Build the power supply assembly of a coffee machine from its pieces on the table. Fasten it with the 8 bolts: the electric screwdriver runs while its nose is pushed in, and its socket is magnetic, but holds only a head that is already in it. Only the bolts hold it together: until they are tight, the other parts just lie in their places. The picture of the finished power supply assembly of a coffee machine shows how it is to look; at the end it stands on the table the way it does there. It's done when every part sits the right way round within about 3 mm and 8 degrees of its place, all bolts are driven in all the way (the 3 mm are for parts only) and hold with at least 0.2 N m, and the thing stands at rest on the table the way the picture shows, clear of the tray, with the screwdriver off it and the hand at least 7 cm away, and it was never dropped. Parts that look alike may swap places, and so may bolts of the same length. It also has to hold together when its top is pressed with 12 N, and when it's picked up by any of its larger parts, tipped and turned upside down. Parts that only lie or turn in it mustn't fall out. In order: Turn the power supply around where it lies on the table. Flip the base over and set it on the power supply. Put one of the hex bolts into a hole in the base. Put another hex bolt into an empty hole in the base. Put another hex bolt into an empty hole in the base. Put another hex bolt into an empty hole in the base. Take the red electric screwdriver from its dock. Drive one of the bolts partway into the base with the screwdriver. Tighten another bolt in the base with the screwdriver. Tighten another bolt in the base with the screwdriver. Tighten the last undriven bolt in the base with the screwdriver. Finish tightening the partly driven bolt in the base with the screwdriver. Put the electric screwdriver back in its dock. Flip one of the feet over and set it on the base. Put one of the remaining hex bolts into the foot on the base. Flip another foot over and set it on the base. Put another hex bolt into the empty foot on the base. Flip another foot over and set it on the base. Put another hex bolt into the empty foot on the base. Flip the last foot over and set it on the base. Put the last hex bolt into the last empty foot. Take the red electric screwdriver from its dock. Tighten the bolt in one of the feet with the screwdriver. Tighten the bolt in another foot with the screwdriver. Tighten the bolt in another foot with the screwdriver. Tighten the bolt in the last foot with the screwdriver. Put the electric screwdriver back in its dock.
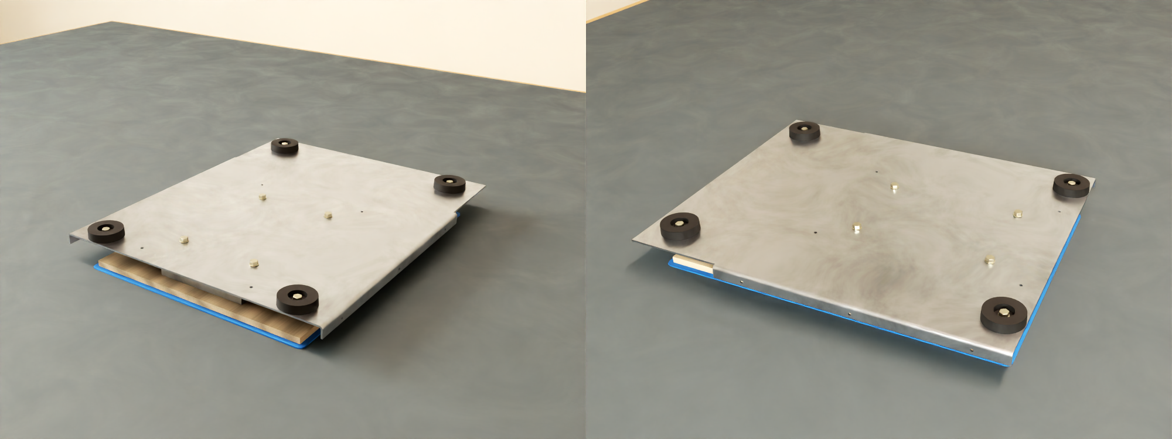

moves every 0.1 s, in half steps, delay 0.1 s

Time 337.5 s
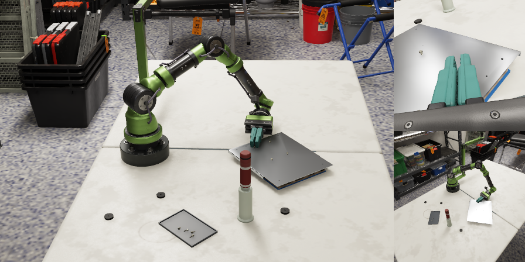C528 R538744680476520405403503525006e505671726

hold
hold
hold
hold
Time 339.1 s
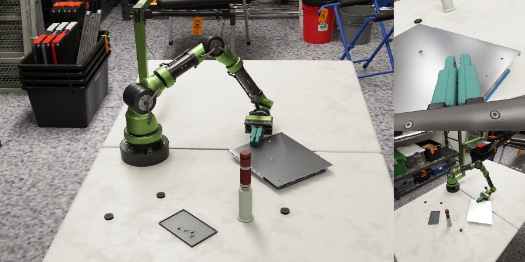C528 R538744680476520405403502525006e505671726

hold
hold
hold
hold
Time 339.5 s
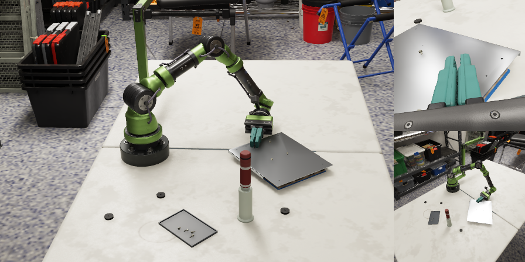C528 R538744680476520405403502525006e505671726

hold
hold
hold
hold
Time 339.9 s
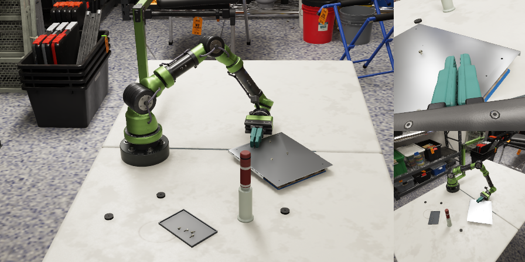C528 R538744680476520405403502525006e505671726

hold
hold
hold
hold
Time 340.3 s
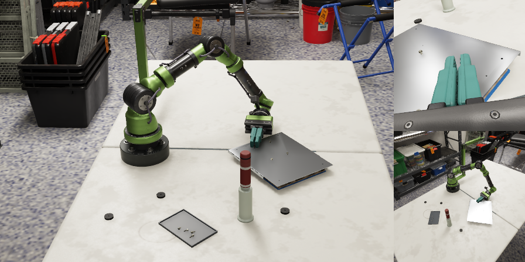C528 R538744680476520405403502525006e505671726

hold
hold
hold
R501500498500500500524
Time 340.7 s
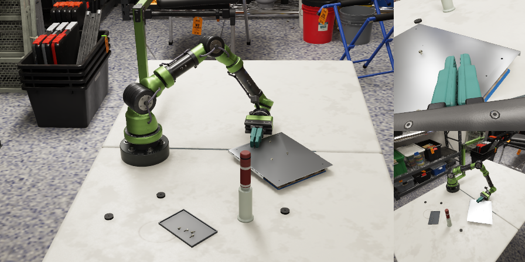C528 R538744680476520405403502525006e505671726

hold
hold
hold
hold
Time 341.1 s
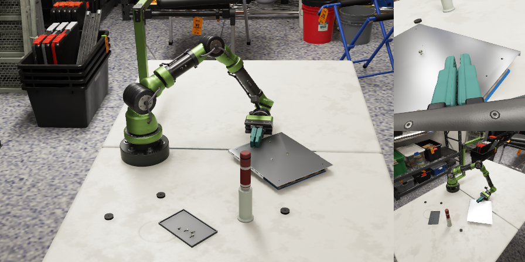C528 R538744680476520405403502525007e505671726

hold
hold
hold
hold
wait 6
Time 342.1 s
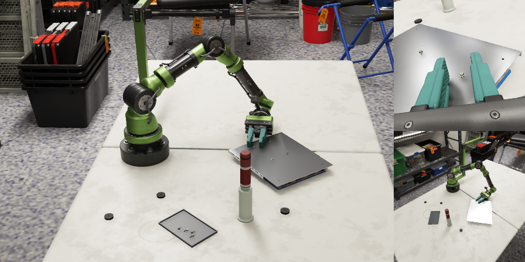C528 R538744680476520405403502525030e505671726

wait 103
R501496502
R499486504
R500470508
R501456512
R501454504
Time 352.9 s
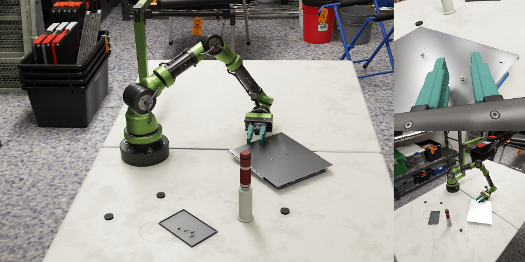C528 R538741681476520405403503525030e503669727

R498464486501500504500
R496474462502502508500
R494478433505504509500
R491478415507504509500
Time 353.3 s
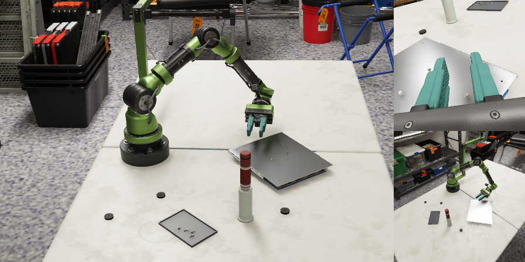C528 R538732677475521405403500525030e501662725

R487480408508504508500
R485484409510504506500e500464442
R485484411511506503500
R490484411511506501520
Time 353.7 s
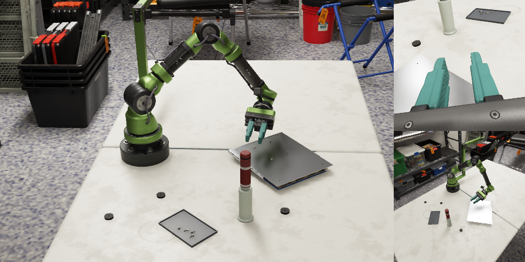C528 R535728658471525408404493528030e501654713

R491482409510504497500
R490480405509504495530
R493476407510506493500
R493476408510506493500
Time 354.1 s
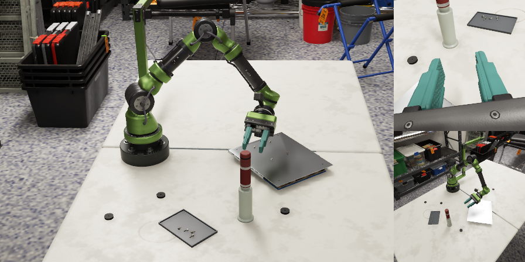C528 R532724637468533411405492531049e500648701

R491478409508504492500
R490480411506502490500
R490478413505502488500
R490484418504502491500
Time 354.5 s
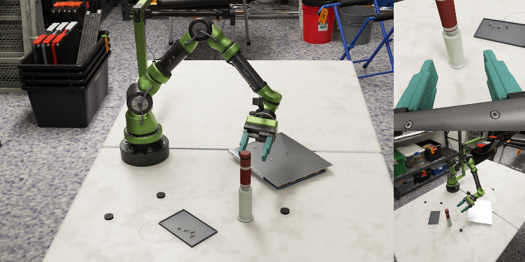C528 R530719617467541415406496534060e497644691

R488498427503500495500
R486508442
R487510462499500498500
R492508479
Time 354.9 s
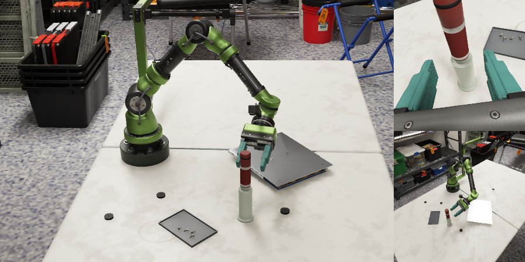C528 R527718601468544416406499535060e496643683

hold
R499500498
hold
hold
hold
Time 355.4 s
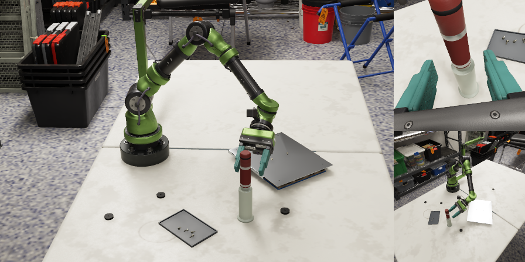C528 R526719598468544416406500535060e496644682

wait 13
R496504495
R494508485
R491514474
R488518464
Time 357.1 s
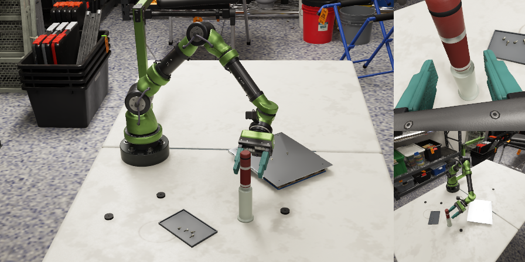C528 R525720595468544416406500535060e497644681

R485520461
R485522461
R489518468
R494512477
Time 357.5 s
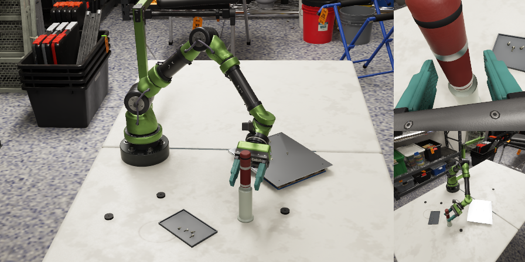C528 R522725587468544416406500535060e499647677

R496508485
R497506490
hold
R499500498
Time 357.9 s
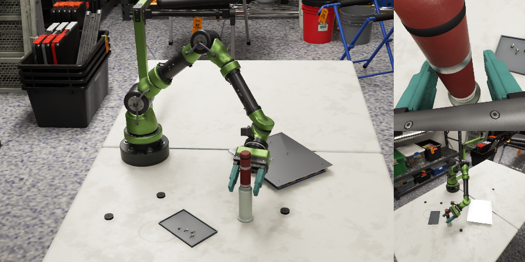C528 R521727584468544416406500535060e500649674

R499500498500500500460
R500500500500500500460
R498500501500500500460
hold
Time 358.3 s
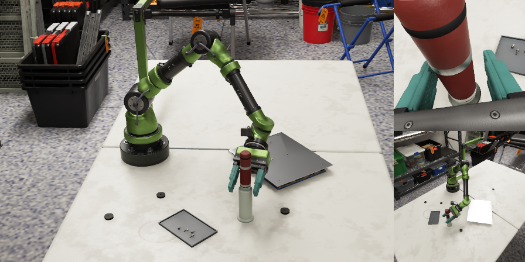C528 R521727584468544416406500535060e500649674

R500500500500500500460
R500500500500500500461
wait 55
R502496499
R500488500
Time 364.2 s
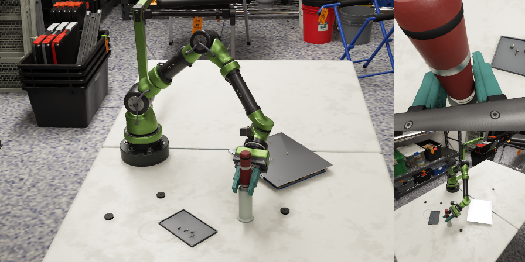C528 R521727584468544416406500535034e500649674

R500470500
R498444501
R500426500
R504418499e459464503
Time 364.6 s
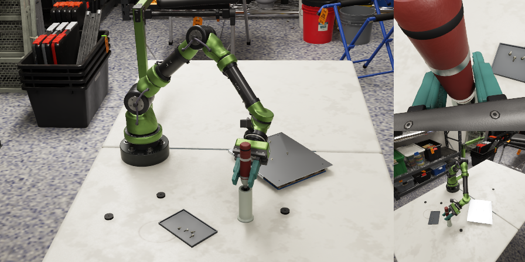C528 R521718584469544416406500535034e497645675

R504416499
R500420500
R502436508500498500500
R508458521
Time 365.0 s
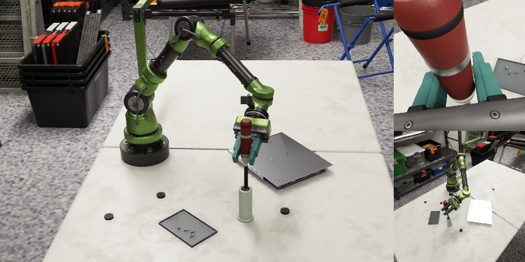C528 R521700584469544416406500535034e488638677

R519478538500496500500
R529492558500492500500
R535502575500492500500
R538512585500492500500
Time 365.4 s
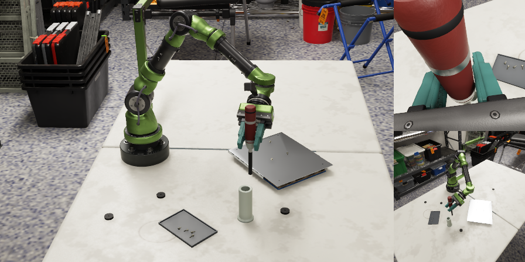C528 R526696594473544415405500530034e485635681

R539520589500490500500
R539524587500490500500
R534528584500490500500
R530534587500490500500
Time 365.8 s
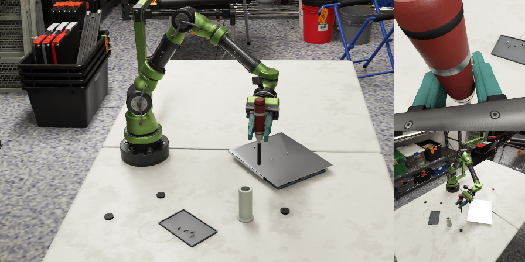C528 R535701614479544413403500523034e485635688

R529534588500492500500
R527532590500492500500
R523530589500490500500
R521528590500490500500
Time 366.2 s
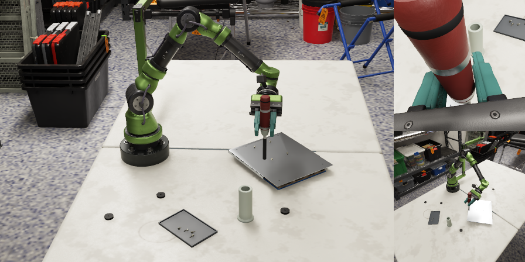C528 R541708634486544411401500516034e488637695

R519524582502490499500
R513520569502492499500
R510516549500496500500
R508518527500498500500
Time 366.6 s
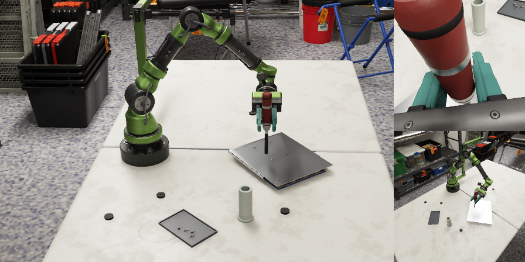C528 R545714650492544411400500510034e489639702

R503518510
R501512502
hold
hold
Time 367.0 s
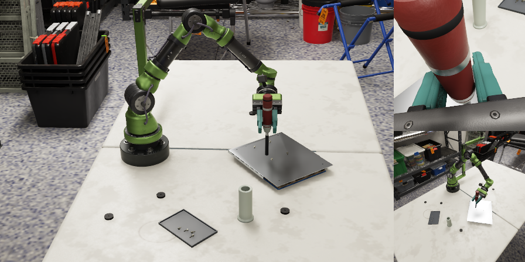C528 R546717653492544410400500509034e491641704

R500500500
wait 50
R502500501
R506502500
R510502499
R512502497
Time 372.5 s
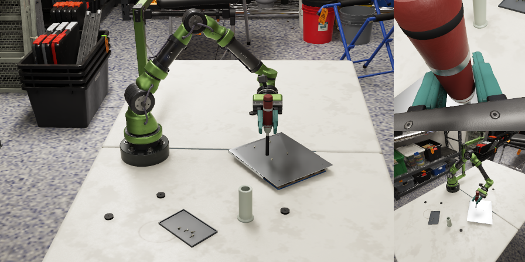C528 R546717653492544411400500509034e492641704

R513502494
R513502494
R510504497
R506506498
